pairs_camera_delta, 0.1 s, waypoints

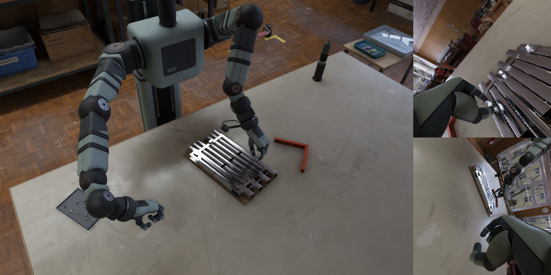R -151 251 947, 26 81 53, 73 -53 43, 8, tips 14 25 91, 15 54 92, 6 36 63, -9 34 55. L 184 66 1186, 4 73 68, -71 -46 54, 6, tips 13 -26 105, 13 -53 105, 6 -37 57, -8 -35 51. Base. Camera 939, 1 -70 -71

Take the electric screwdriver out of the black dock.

R: position x=+1 y=+0 z=+0 rotation rx=+0.4 ry=+0.7 rz=+0.0 grip=+1 thumb thumb_x=+0 thumb_y=-1 thumb_z=+0 index index_x=+0 index_y=-1 index_z=+0 middle middle_x=+0 middle_y=+0 middle_z=+0 ring ring_x=+0 ring_y=+0 ring_z=-1 | L: position x=+0 y=-3 z=-3 grip=-1 thumb thumb_x=+0 thumb_y=+0 thumb_z=-1 index index_x=+0 index_y=+1 index_z=-1 middle middle_x=-1 middle_y=+1 middle_z=+4 ring ring_x=+0 ring_y=+1 ring_z=+4 | base forward=+0 left=+0 turn_left=+0.0
